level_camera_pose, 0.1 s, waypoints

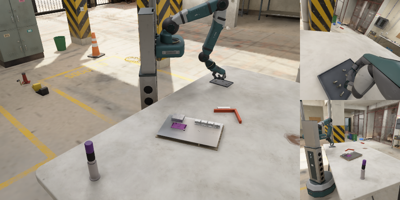R 483 791 1729, 10 96 26, 93 0 -36, 0, tips 18 38 106, 19 51 108, 6 44 68. Base. Camera 815, -2 48 88, 100 4 0
R621698682510596526593500464000t500500500i500500500m500500500 B500500500

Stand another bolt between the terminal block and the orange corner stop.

R622697681t500501499i500498499
